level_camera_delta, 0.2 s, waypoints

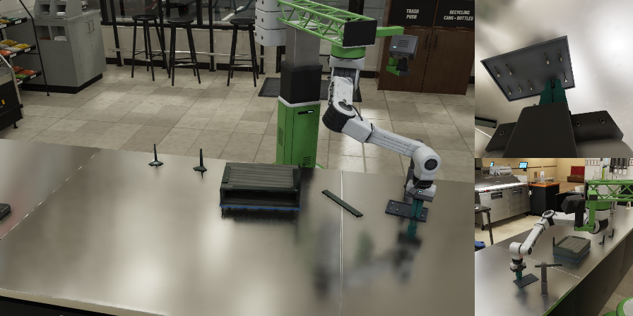R 666 943 1396, 0 100 0, 86 0 -51, 6. Base. Camera 965, 0 45 89, 100 1 0

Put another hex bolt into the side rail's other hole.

R501505500500499500494 B500500500
